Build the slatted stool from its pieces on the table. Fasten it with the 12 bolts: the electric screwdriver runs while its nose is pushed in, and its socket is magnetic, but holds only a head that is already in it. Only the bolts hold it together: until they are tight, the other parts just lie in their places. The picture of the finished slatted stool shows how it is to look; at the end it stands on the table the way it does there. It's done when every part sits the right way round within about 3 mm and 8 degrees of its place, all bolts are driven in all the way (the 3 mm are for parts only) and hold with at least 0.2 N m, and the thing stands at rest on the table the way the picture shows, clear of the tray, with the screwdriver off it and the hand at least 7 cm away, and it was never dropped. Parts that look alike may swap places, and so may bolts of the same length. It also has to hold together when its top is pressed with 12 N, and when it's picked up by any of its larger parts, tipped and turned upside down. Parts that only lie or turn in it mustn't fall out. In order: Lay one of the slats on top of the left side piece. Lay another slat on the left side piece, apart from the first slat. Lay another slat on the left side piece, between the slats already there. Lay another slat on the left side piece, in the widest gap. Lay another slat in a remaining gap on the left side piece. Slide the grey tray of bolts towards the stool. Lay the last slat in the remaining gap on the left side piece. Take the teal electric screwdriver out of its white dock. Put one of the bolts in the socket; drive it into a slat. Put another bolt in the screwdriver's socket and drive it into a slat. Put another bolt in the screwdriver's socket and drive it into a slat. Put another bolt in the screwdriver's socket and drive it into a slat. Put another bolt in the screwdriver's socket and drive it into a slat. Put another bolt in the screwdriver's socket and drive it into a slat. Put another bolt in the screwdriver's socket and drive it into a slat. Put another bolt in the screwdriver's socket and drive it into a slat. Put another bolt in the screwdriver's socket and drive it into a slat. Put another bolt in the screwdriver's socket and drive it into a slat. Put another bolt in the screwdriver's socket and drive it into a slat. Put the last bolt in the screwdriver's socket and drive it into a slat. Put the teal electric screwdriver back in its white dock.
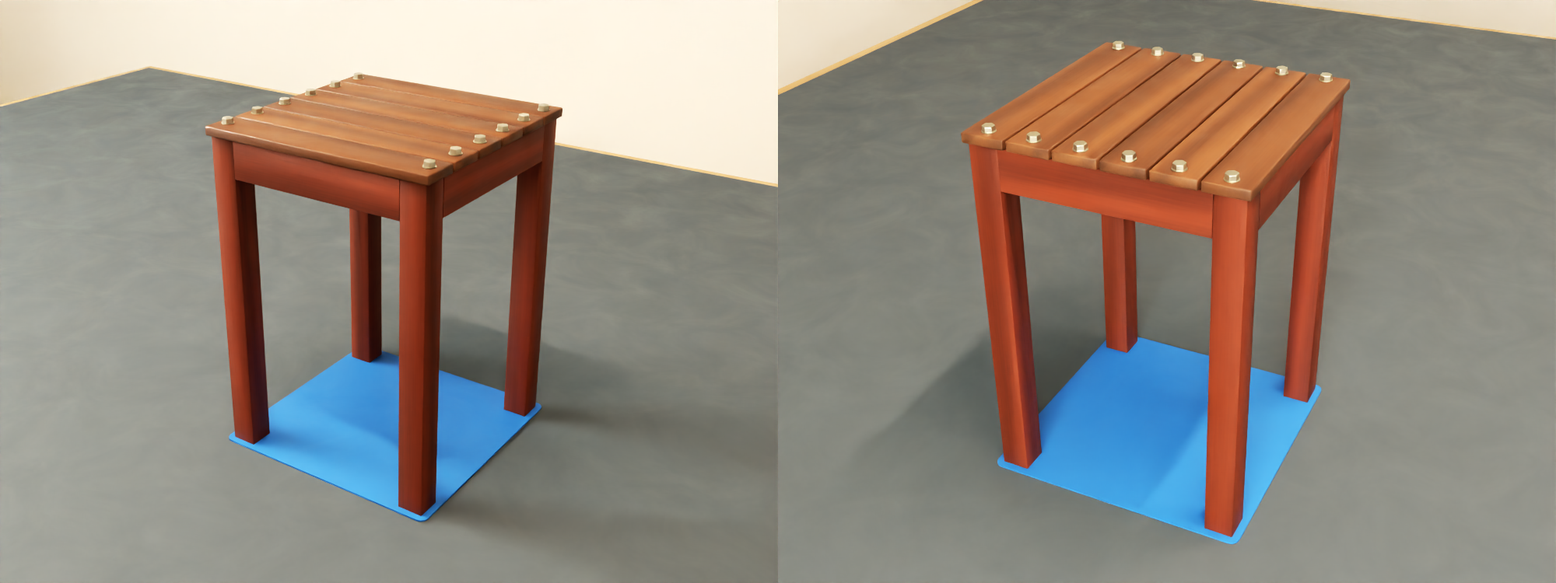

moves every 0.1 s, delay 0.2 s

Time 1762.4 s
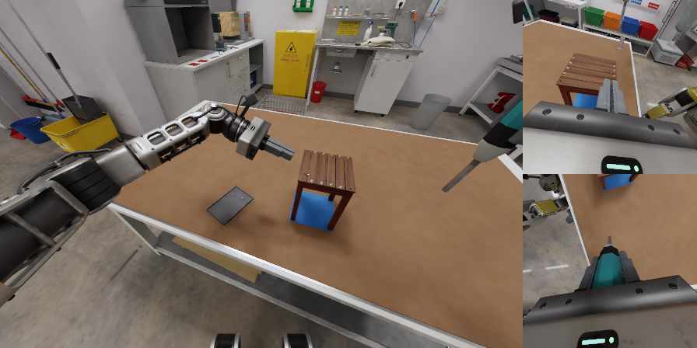C544 R594535310500600500527500596034e625512253 L520568339588537470466503406002e424553301 E500544

L506504497508504516505
L505504497509504516500
L505504498509504516500
L504504498508504516500
L504504499508504516503
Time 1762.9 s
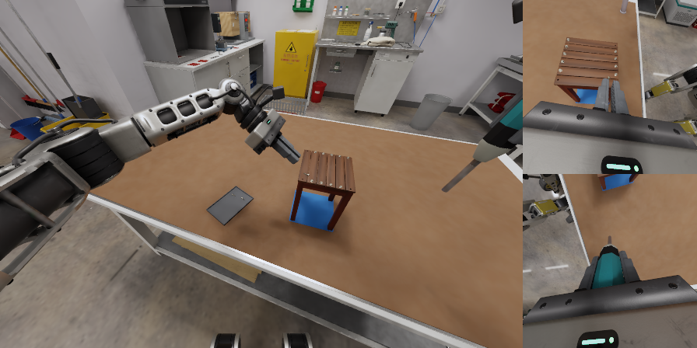C544 R594535310500600500527500596034e625512253 L523571337570566472458506410006e430541306 E500544

L504503499508504516500
L505503499509504516500
L504502499509504516500
L503502499508503516500
L503502499508503516500
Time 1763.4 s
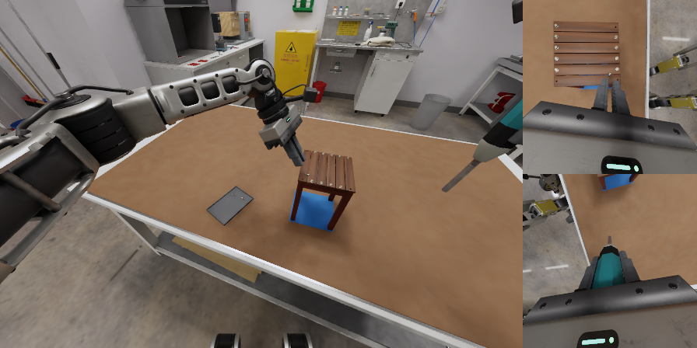C544 R594535310500600500527500596034e625512253 L526573337545587479449506414009e441530308 E500544

L503502499509504516500
L503502499509504516500
L504501500508504516500
L504500500508504515500
L503500499507503513500
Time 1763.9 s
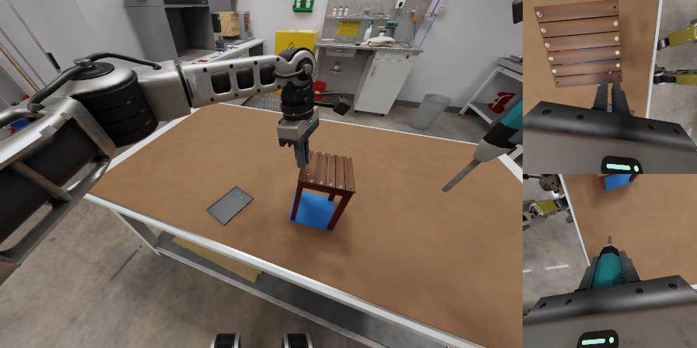C544 R594535310500600500527500596034e625512253 L527574336516598492442503418009e455521306 E500544

L502500499505502510500
L502500500503502507500
L501500500502501503500
hold
hold
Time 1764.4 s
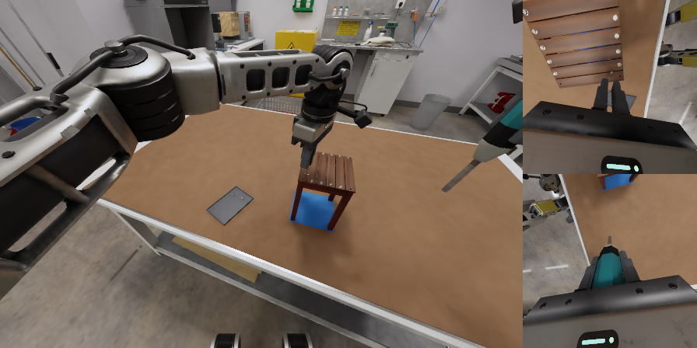C544 R594535310500600500527500596034e625512253 L529574336500600500439500421009e464518304 E500544

hold
L500500500
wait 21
L500501500
L500502500500501500500
L500504500
L499506500500501500500
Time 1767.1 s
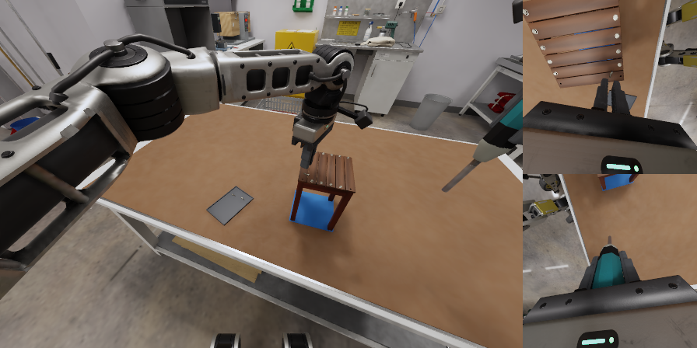C544 R594535310500600500527500596034e625512253 L529574336500600500439500421009e464518304 E500544

L499507500500502500500
L499506500
L500505500500501500500
L500503500
hold
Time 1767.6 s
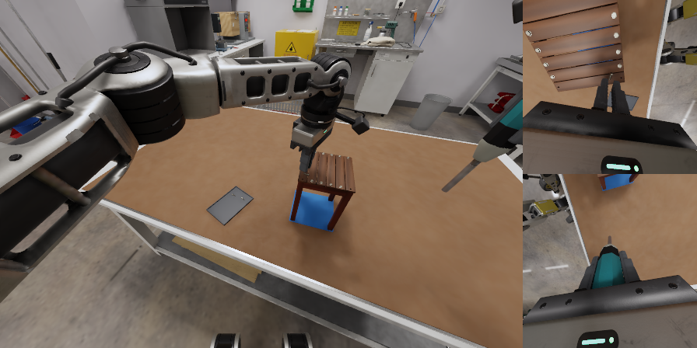C544 R594535310500600500527500596034e625512253 L528577336500600500436500423009e464520304 E500544

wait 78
L500501500
L500506500
L500512500500499500500
L499514500
L499508500500499500500
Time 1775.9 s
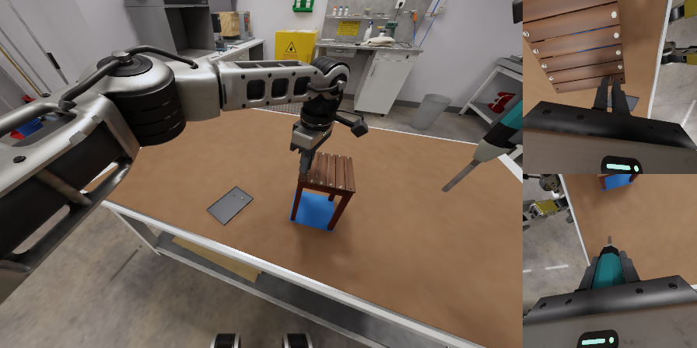C544 R594535310500600500527500596034e625512253 L529580337500600500437500423009e464521304 E500544

L500502500
hold
hold
hold
hold
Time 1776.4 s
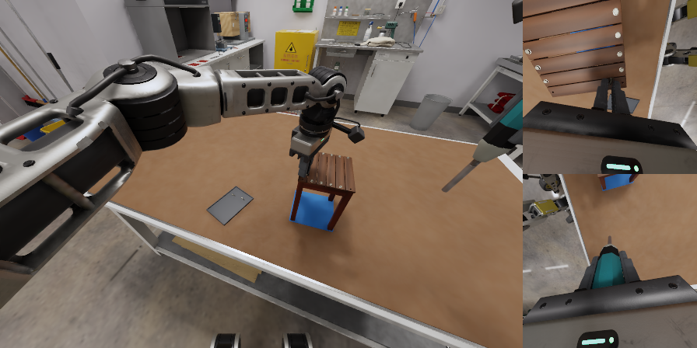C544 R594535310500600500527500596034e625512253 L528582337500600500437500422009e464522305 E500544

hold
hold
hold
hold
hold
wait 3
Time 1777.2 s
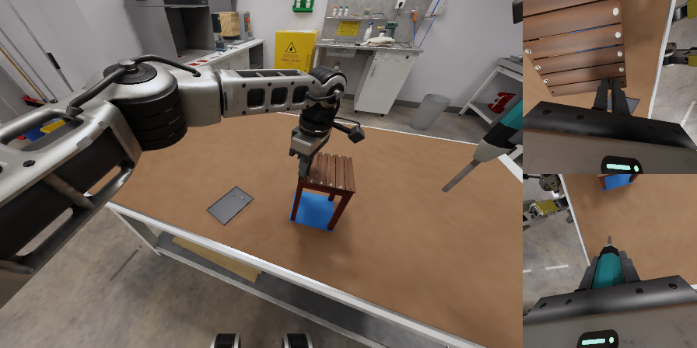C544 R594535310500600500527500596034e625512253 L528582337500600500437500422009e464522305 E500544

hold
hold
hold
hold
hold
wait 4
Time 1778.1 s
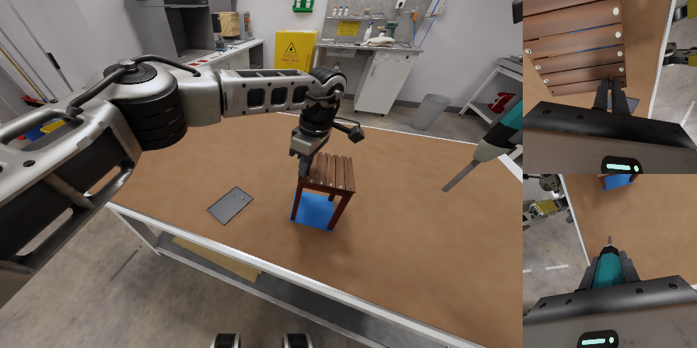C544 R594535310500600500527500596034e625512253 L528582337500600500437500422009e464522305 E500544

L500502499500500500491
hold
hold
L500502500
hold
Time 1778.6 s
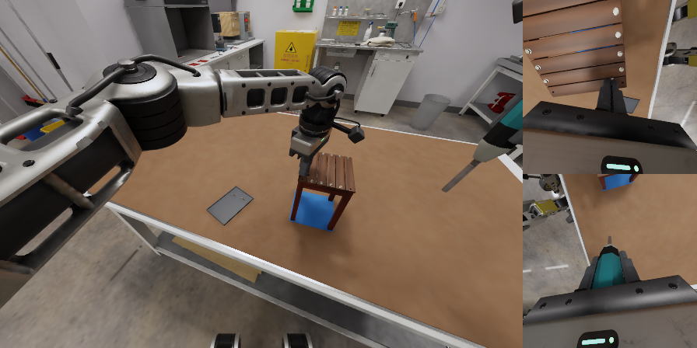C544 R594535310500600500527500596034e625512253 L528582337500600500437500422002e464522305 E500544

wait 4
L500501500
L500500500
L500496500
L500492500
L500489500499500499500
L499489500498499498500
L498492500497498495500
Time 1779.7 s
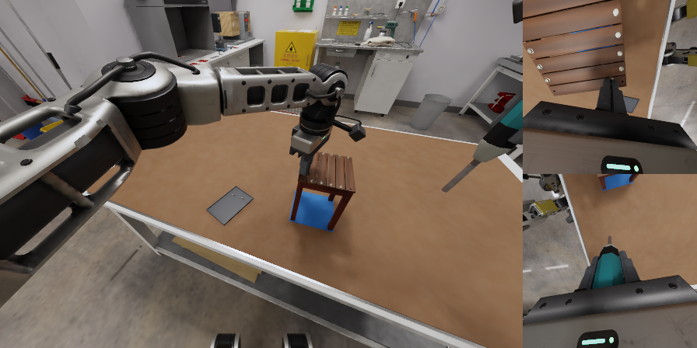C544 R594535310500600500527500596034e625512253 L528579336500600500437500422002e464521304 E500544

L498494500496498492500
L498496499494497488500
L498498499492497485500
L497499500491496484500
L497499500491496484500
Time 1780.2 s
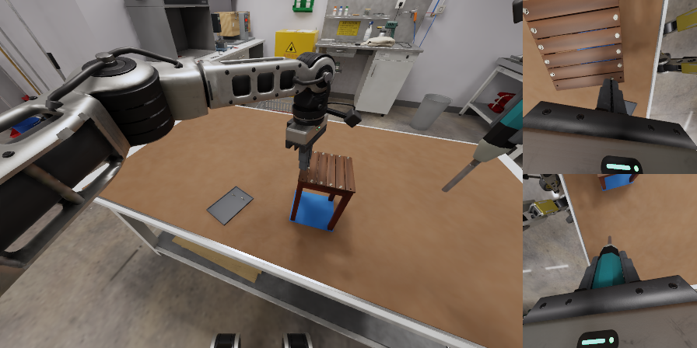C544 R594535310500600500527500596034e625512253 L528576336515599492441503419002e454523307 E500544

L497499500492496483500
L497499500492496483500
L496499500491496484500
L496499500491496484500
L497499501491496483500
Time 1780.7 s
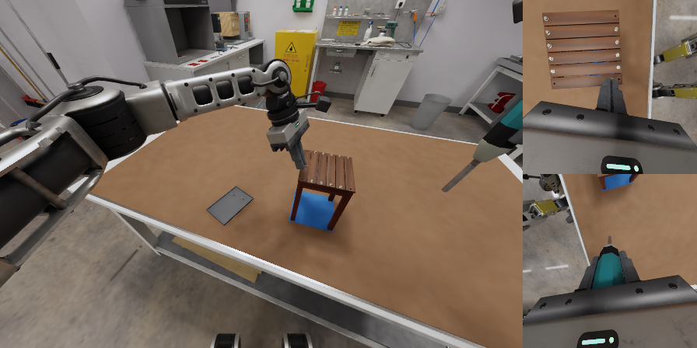C544 R594535310500600500527500596034e625512253 L526575337547585478449507414002e440532308 E500544

L497498501491495483500
L496498500491495484500
L495498500491496484500
L495497501491496483500
L495497501491496483500
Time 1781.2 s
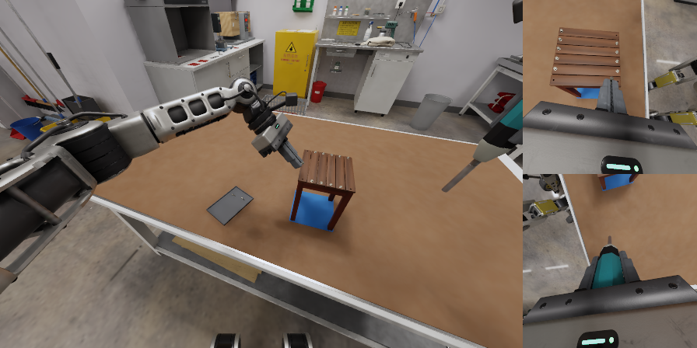C544 R594535310500600500527500596034e625512253 L524574337570565472458506410002e430545305 E500544

L496497501492496483500
L497497501492496484500
L498497501492496485500
L500498501492496485500
L505500499493497488500
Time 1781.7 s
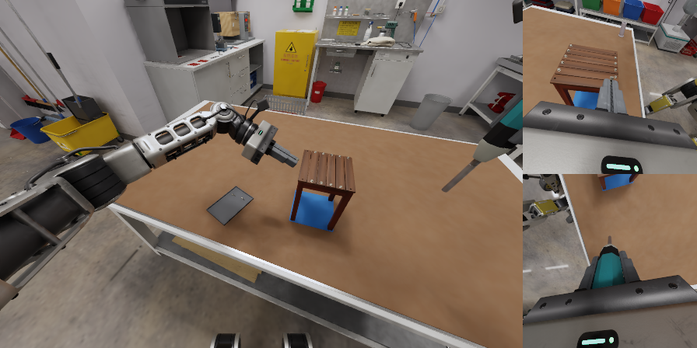C544 R594535310500600500527500596034e625512253 L522573338588536470466503406002e425557300 E500544

L511502497495498491500
L515502497498499495500
L514504497
L510504497
L504505498
